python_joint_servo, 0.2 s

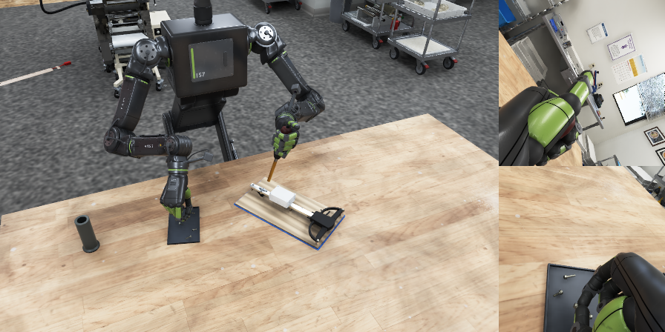R joints 29 31 -32 105 9 -89 75, 542 -237 29, 16 16 -97, 77 -63 2, 0, tips 18 40 106, 19 53 107, 7 45 63, -10 43 56, -22 42 51. L joints 40 26 -43 105 0 -24 147, 590 7 299, 33 -91 23, -94 -32 9, 0, tips 66 -95 79, 21 -43 79, 5 -37 74, -11 -37 73, -29 -51 78. Torso joints 358. Base. Camera 1402 -387 907, -73 30 -62, 38 93 1
right.servo_j([0.508, 0.539, -0.557, 1.829, 0.154, -1.552, 1.311])
right.gripper.move(0.000)
right.move_thumb(0.018, 0.040, 0.106)
right.move_index(0.019, 0.053, 0.107)
right.move_middle(0.007, 0.045, 0.063)
right.move_ring(-0.010, 0.043, 0.056)
right.move_little(-0.022, 0.042, 0.051)
left.servo_j([0.703, 0.461, -0.753, 1.826, 0.001, -0.412, 2.558])
left.gripper.move(0.000)
left.move_thumb(0.066, -0.095, 0.079)
left.move_index(0.021, -0.043, 0.079)
left.move_middle(0.005, -0.037, 0.074)
left.move_ring(-0.011, -0.037, 0.073)
left.move_little(-0.029, -0.051, 0.078)
torso.move(0.358)
base.move(0.000, 0.000, 0.000)

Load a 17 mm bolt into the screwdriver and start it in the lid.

right.servo_j([0.447, 0.587, -0.527, 1.916, 0.122, -1.469, 1.338])
right.move_thumb(0.018, 0.044, 0.103)
right.move_index(0.020, 0.048, 0.105)
right.move_middle(0.007, 0.044, 0.063)
right.move_little(-0.021, 0.041, 0.052)
left.servo_j([0.654, 0.313, -0.703, 1.746, -0.016, -0.390, 2.598])
left.move_thumb(0.064, -0.096, 0.080)
left.move_index(0.021, -0.043, 0.076)
left.move_middle(0.005, -0.038, 0.070)
left.move_ring(-0.011, -0.038, 0.070)
left.move_little(-0.029, -0.051, 0.077)
